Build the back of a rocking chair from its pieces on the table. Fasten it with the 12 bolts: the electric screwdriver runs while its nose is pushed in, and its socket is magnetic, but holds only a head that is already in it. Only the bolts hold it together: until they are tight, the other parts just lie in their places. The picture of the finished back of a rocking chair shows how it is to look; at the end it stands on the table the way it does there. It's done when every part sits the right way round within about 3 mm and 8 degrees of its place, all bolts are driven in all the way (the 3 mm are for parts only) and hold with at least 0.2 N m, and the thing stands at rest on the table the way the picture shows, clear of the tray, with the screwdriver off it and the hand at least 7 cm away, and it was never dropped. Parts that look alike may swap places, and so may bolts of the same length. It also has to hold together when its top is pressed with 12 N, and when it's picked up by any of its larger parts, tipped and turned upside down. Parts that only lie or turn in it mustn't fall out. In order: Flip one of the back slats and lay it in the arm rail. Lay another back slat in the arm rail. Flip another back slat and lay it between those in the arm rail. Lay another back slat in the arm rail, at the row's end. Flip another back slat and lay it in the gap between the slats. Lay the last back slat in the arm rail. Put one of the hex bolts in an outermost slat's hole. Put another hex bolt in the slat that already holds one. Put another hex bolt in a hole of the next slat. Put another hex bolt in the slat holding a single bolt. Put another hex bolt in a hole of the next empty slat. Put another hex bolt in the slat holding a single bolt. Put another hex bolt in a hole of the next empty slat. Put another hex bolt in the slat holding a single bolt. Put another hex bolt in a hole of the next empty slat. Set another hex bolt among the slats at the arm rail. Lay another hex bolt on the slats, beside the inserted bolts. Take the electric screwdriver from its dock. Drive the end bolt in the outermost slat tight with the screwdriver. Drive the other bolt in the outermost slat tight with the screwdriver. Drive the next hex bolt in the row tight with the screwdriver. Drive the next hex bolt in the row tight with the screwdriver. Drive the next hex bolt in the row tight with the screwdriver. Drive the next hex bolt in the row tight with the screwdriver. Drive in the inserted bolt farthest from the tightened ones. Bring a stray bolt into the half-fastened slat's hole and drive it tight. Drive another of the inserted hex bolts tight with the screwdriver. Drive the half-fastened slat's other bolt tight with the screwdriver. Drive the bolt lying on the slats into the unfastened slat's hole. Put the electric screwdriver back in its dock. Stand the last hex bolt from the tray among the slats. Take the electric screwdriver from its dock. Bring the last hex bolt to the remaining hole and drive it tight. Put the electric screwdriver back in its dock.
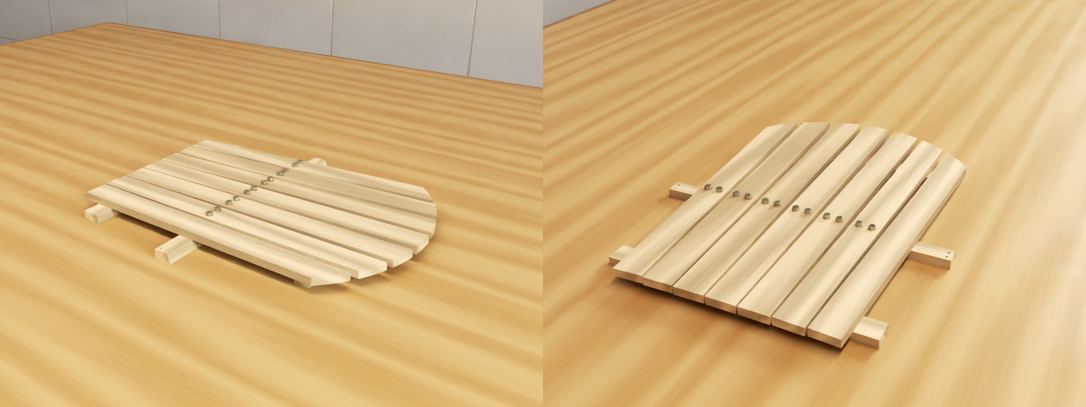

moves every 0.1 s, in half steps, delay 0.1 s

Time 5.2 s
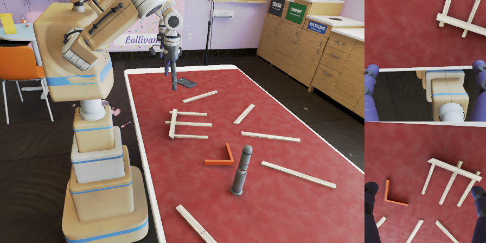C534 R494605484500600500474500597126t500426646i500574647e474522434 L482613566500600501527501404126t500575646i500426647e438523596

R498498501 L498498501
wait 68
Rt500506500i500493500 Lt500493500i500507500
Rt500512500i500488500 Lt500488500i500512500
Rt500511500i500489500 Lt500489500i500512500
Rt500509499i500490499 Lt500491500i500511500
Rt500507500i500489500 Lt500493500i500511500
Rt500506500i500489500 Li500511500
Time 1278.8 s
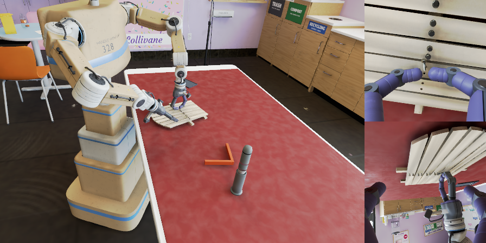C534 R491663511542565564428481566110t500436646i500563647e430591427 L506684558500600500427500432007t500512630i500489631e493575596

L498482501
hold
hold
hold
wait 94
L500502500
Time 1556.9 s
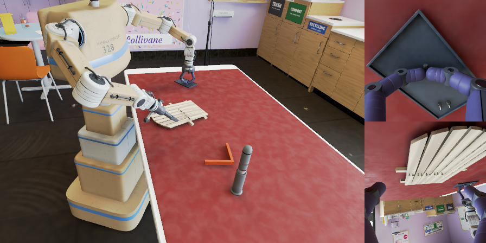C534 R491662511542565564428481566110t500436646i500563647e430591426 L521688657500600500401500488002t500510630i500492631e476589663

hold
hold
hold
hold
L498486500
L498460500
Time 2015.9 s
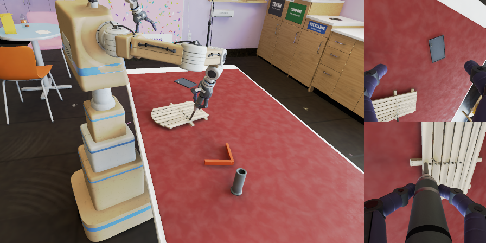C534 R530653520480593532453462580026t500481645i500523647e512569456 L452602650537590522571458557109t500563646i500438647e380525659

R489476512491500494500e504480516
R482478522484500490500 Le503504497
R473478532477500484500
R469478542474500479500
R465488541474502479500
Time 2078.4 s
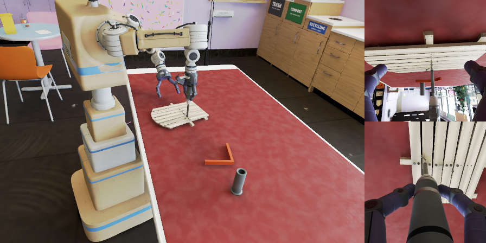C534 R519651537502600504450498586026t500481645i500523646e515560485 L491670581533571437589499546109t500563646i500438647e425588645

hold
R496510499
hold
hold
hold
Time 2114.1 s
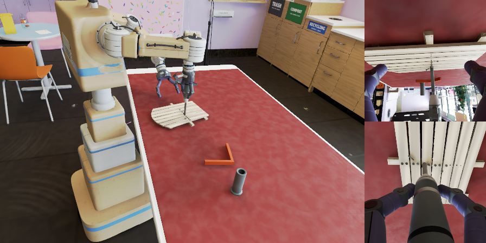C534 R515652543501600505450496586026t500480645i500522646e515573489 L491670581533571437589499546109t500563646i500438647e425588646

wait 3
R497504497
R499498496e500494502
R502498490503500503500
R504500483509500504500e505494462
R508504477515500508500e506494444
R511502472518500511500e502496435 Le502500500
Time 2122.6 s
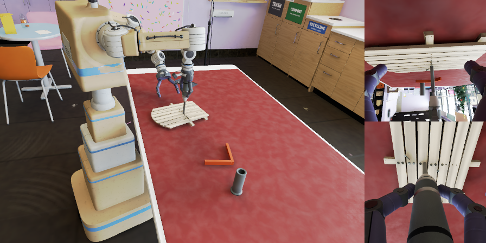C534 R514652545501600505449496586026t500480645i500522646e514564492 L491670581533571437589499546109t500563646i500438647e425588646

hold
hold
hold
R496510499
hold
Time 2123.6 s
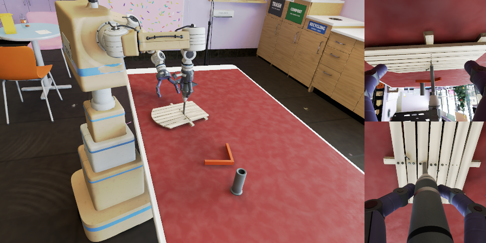C534 R514652546501600505449497586026t500480645i500522646e514564492 L491670581533571437589499546109t500563646i500438647e425588646

hold
hold
hold
hold
R497510497
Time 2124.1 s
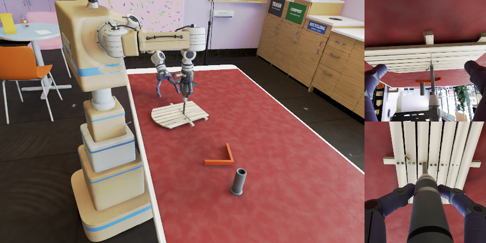C534 R514652545501600505449497586026t500480645i500522646e514564492 L491670581533571437589499546109t500563646i500438647e425588646

hold
hold
hold
hold
hold
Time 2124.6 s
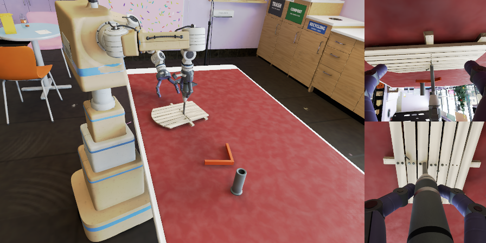C534 R514652546501600505449496586026t500480645i500522646e514564492 L491670581533571437589499546109t500563646i500438647e425588646

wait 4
Re501578494
hold
hold
R497510497
hold
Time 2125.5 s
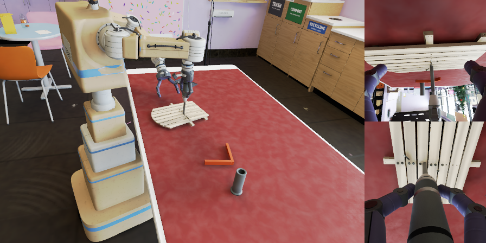C534 R514652546501600505449496586026t500480645i500522646e515573491 L491670581533570437589499546109t500563646i500438647e425589646

hold
hold
hold
hold
hold
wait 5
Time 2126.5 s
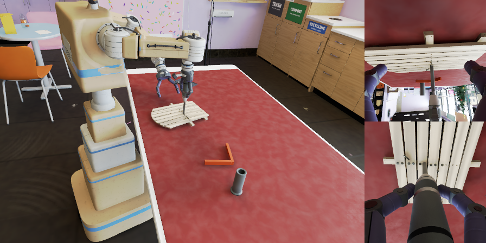C534 R514652546501600505449496586026t500480645i500522646e515573491 L491670581533571437589499546109t500563646i500438647e425589646

hold
hold
hold
hold
hold
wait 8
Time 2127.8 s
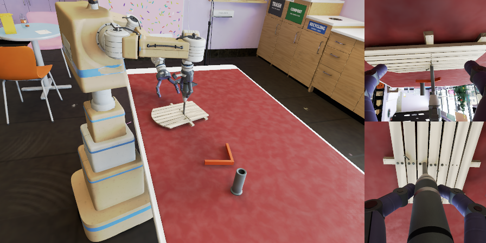C534 R514652546501600505449496586026t500480645i500522646e515573491 L491670581533571437589499546109t500563646i500438647e425589646

R497508497
R497502497e500496502
R498500493502500500500
R503500486507500504500e503494470
R507502479513500507500e506494450
R511504474518500511500e506494437 Le501500496
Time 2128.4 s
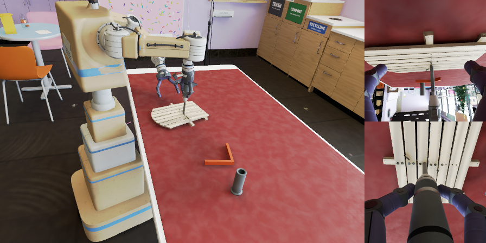C534 R515652544499600508450492586026t500480645i500522646e515572489 L491670581533570437589499546109t500563646i500438647e425588646

R513506472520500511500
R513506472520500511500
R514512470519500513500
R513510472521500514500
R511512472522500512500
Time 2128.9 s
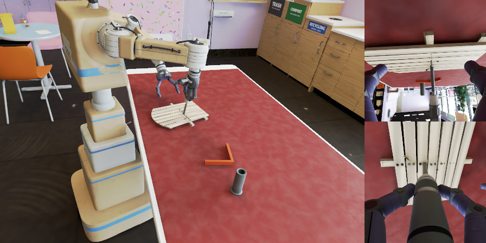C534 R518653538488596526452472583026t500480645i500522646e515573471 L491670581533571437589499546109t500563646i500438647e425588646

R509514473520500511500
R507510479515500508500
R503502488507500504500
R499494498
R496490501
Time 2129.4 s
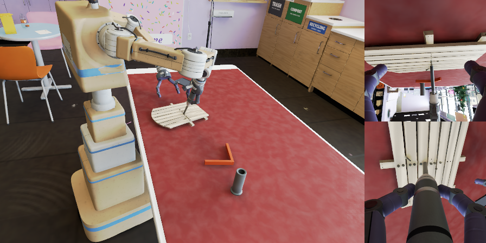C534 R521654534482590539454457578026t500480645i500522646e512576459 L491670580533571437589499546109t500563646i500438647e425588646

R496484501
R496478501e503484505
R492474508497500497500
R482476522489500493500
R471476540480500489500
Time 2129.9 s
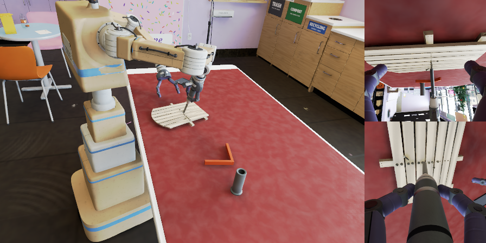C534 R520651534482591538454458579026t500480645i500522646e513574459 L491670580533571437589499546109t500563646i500438647e425588646

R463476557473500485500
R458476568470500482500e510454631
R459482566470500482500e497442642
R463486557471500482500e483444634
R470490544479500486500e475456607
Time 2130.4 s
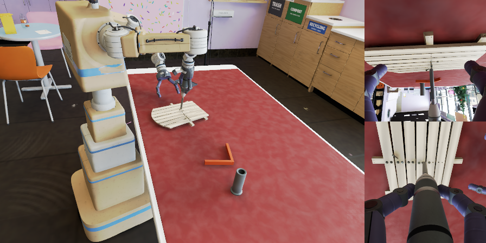C534 R511646550496599513450487586026t500480645i500522646e515564486 L491670581533570437589499546109t500563646i500438647e425588646

R479496526486500490500e478474571
R491492510
R496496501
hold
hold
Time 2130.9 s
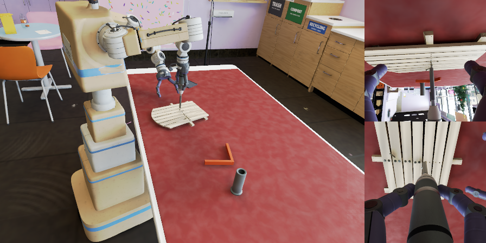C534 R508646555502600504450497586026t500480645i500522646e511558502 L491670581533571437589499546109t500563646i500438647e425588646

hold
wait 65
R498498500
R497504503
R495508503
R496510501
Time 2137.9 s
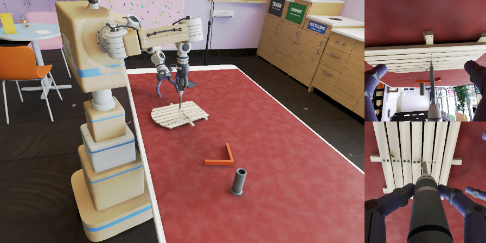C534 R508647555502600505449497586026t500480645i500522646e511558502 L491670581533571437589499546109t500563646i500438647e425588646

R498508500
R498506500
R496504499
R496506499
R499506498
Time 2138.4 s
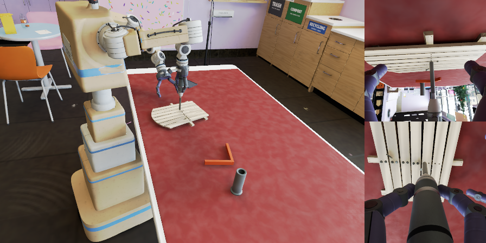C534 R508650555502600505449497586025t500480645i500522646e511560503 L491670581533571437589499546109t500563646i500438647e425588646

R499506498
R497506497
R497508497
hold
R499506498
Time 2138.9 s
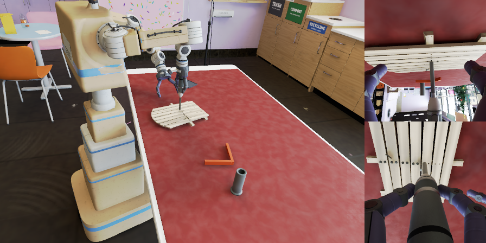C534 R508651555502600505449497586025t500480645i500522646e511561503 L491670581533571437589499546109t500563646i500438647e425588646

R499508498
R497508497
R497508497
R497510497
hold
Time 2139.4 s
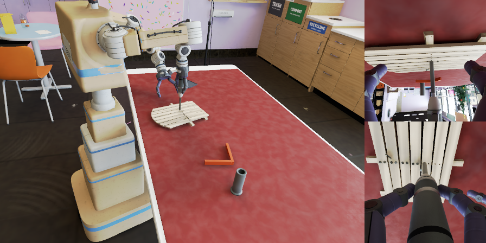C534 R508651555502600505449497586025t500480645i500522646e511561503 L491670581533571437589499546109t500563646i500438647e425588646

hold
hold
hold
R497510497
hold
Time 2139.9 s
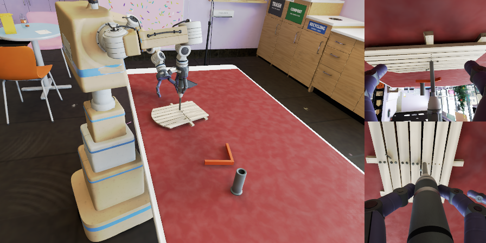C534 R508651555502600505449497586025t500480645i500522646e511562503 L491670581533571437589499546109t500563646i500438647e425588646

hold
hold
hold
R499510498
hold
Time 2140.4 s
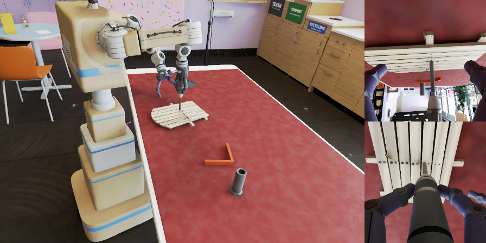C534 R508652556502600505449497586025t500480645i500522646e511562503 L491670581533571437589499546109t500563646i500438647e425588646

hold
hold
R497510497
hold
hold
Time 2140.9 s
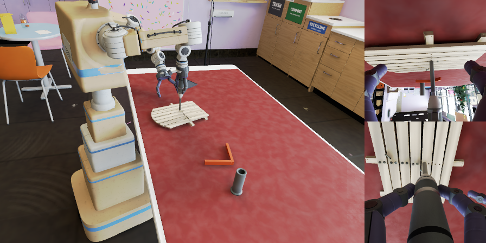C534 R508652556502600505449497586025t500480645i500522646e511562503 L491670581533571437589499546109t500563646i500438647e425588646

hold
hold
hold
R497510495
hold
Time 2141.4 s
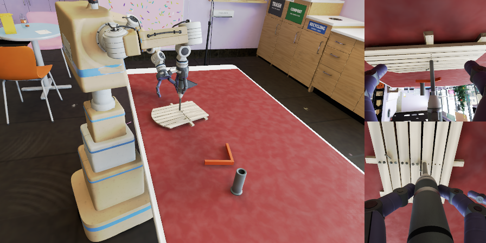C534 R508652556502600505449497586025t500480645i500522646e511562503 L491670581533571437589499546109t500563646i500438647e425588646

hold
hold
hold
R497510497
hold
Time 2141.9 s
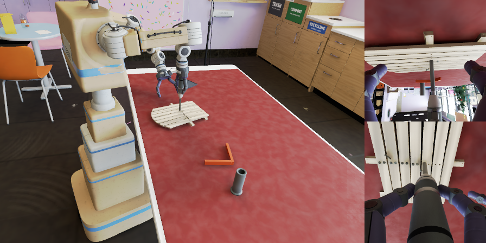C534 R508652555502600505449497586025t500480645i500522646e511562503 L491670581533571437589499546109t500563646i500438647e425588646

hold
hold
hold
hold
hold
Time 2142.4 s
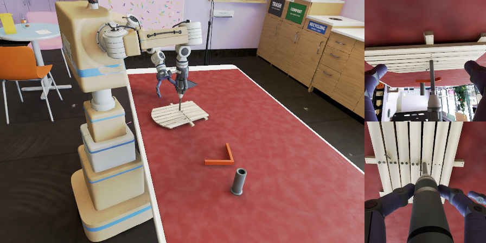C534 R508652556502600505449497586026t500480645i500522646e511562503 L491670581533571437589499546109t500563646i500438647e425588646

hold
hold
Re504592491
hold
hold
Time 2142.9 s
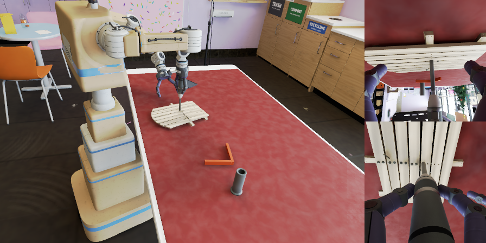C534 R508652556502600505450497586025t500480645i500522646e512568503 L491670581533571437589499546109t500563646i500438647e425588646

hold
hold
hold
hold
hold
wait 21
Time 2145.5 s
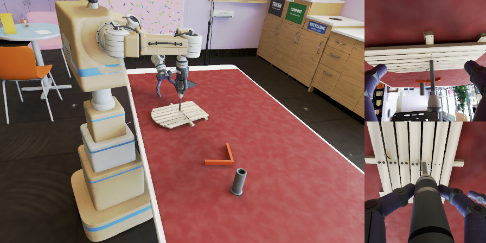C534 R508652556502600505449497586025t500480645i500522646e512573502 L491670581533571437589499546109t500563646i500438647e425588646

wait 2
R497508497
R497502497
R500500494501500502500e501492494
R503500486507500506500
R507502479513500507500e514496452
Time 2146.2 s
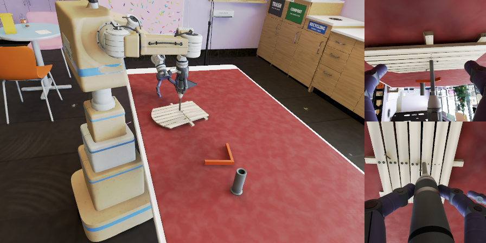C534 R508652555502600505449496586026t500480645i500522646e512572501 L491670581533571437589499546109t500563646i500438647e425588646

R508506475516500508500e516498438
R511506472520500511500e512500429
R514506470519500513500
R514510470519500513500
R512514470521500514500
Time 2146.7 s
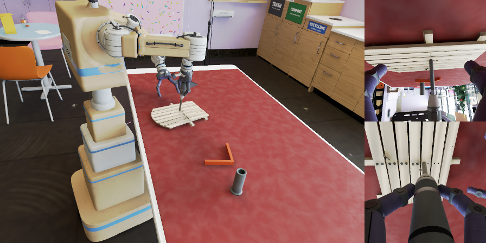C534 R511652550493598520451479584026t500480645i500522646e515571485 L491670581533570437589499546109t500563646i500438647e425588646

R512510470520500511500
R511512472520500511500
R508510477516500510500
R503504486
R497496497
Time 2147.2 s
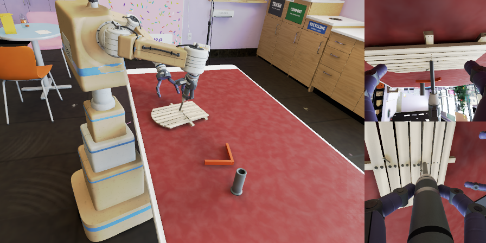C534 R515654544483591538454459579026t500480645i500522646e514576467 L491670581533571437589499546109t500563646i500438647e425588646

R496490501
R496486501
R496478499
R495474503496500499500
R491476512489500495500
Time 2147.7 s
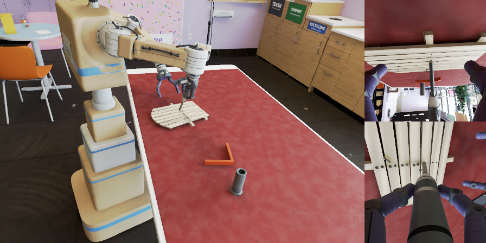C534 R515653544482591538454458579026t500480645i500522646e514575466 L491670581533571437589499546109t500563646i500438647e425588646

R486478523482498489500
R478480531475498485500e509466587
R474482537471500482500e502454606
R474484537470500482500e491450615 Le502502499
R477486533473500483500e482452611
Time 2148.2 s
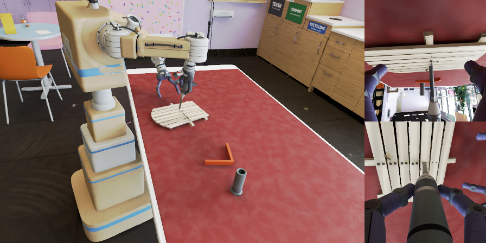C534 R511648549491597522451477584026t500480645i500522646e516568482 L491671581533571437589499546109t500563646i500438647e425588646

R481496524477500486500 Le502508500
R487492517486500490500e481476559
hold
hold
hold
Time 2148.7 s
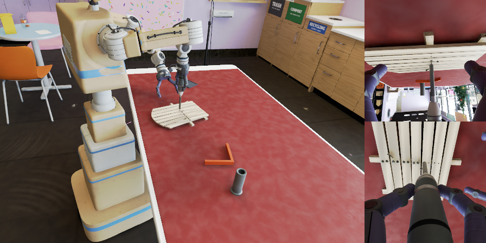C534 R508647555501600505450496586026t500480645i500522646e511560501 L491671581533570437589499546109t500563646i500438647e425589647

hold
hold
hold
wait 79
R506496501
R516496504e495494511
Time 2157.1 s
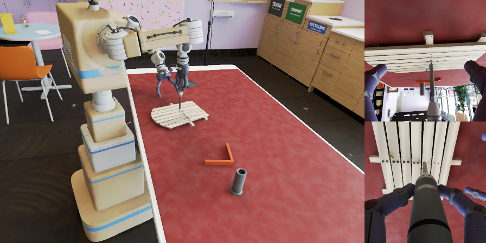C534 R508647555501600505449496586026t500480645i500522646e512560501 L491670581533571437589499546109t500563646i500438647e425589647

R519496505498500500500
R519496505e492488515
R514500502
R506504500500500500500
hold
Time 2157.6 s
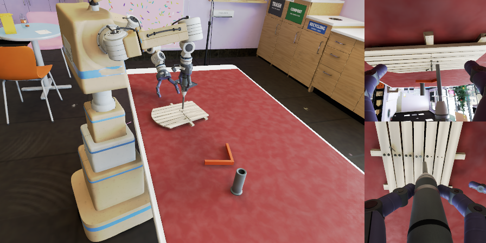C534 R513648556501600504449497586026t500480645i500522646e511558503 L491671581533571437589499546109t500563646i500438647e425589647

hold
hold
hold
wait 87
R497498497
R497500497
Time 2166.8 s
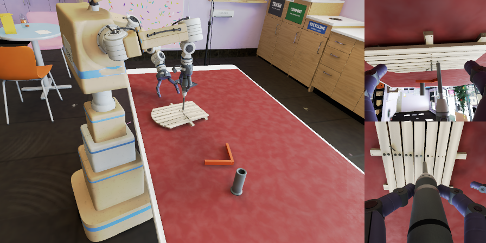C534 R513649556501600504449497586026t500480645i500522646e511559503 L491670581533571437589499546109t500563646i500438647e425589647

R499500498
R499500498
hold
R498498500
R498498500
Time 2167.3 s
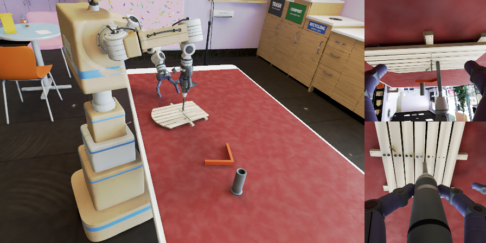C534 R513650556501600504449497586026t500480645i500522646e511559503 L491670581533571437589499546109t500563646i500438647e425589647

R498500500
R498496500
hold
hold
hold
hold
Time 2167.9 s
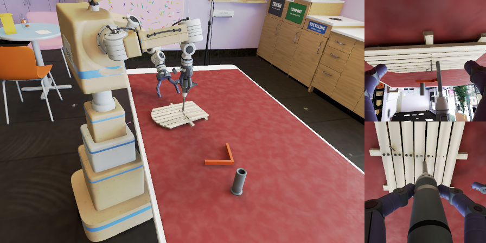C534 R514650556501600504450497586026t500480645i500522646e511560503 L491670581533571437589499546109t500563646i500438647e425589647

hold
hold
hold
hold
hold
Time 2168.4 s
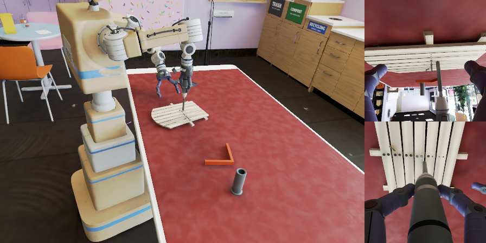C534 R513650556501600504449497586026t500480645i500522646e511560503 L491670581533571437589499546109t500563646i500438647e425589647

hold
hold
hold
hold
hold
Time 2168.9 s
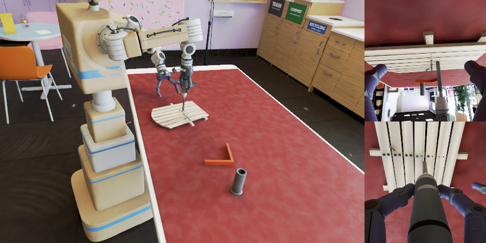C534 R513650556501600504449497586026t500480645i500522646e511560503 L491670581533571437589499546109t500563646i500438647e425589647

hold
hold
hold
hold
hold
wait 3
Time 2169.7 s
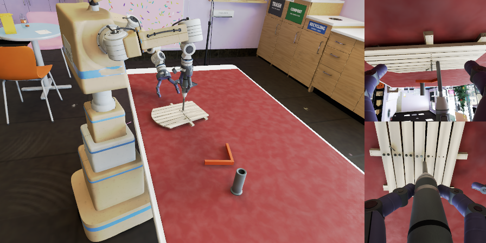C534 R513650556501600504449497586026t500480645i500522646e511560503 L491670581533571437589499546109t500563646i500438647e425589647

hold
hold
hold
hold
hold
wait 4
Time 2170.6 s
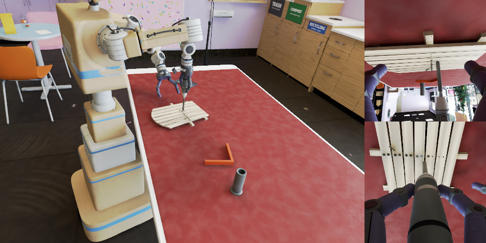C534 R513650556501600504449497586026t500480645i500522646e511560503 L491670581533571437589499546109t500563646i500438647e425589647

hold
hold
hold
hold
hold
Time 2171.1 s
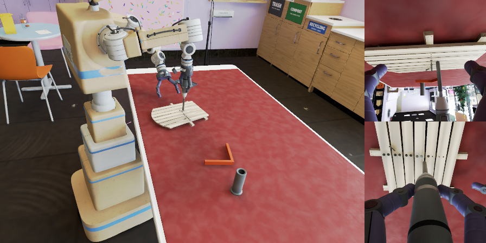C534 R513650556501600504449497586026t500480645i500522646e511560503 L491670581533571437589499546109t500563646i500438647e425589647

hold
hold
hold
hold
hold
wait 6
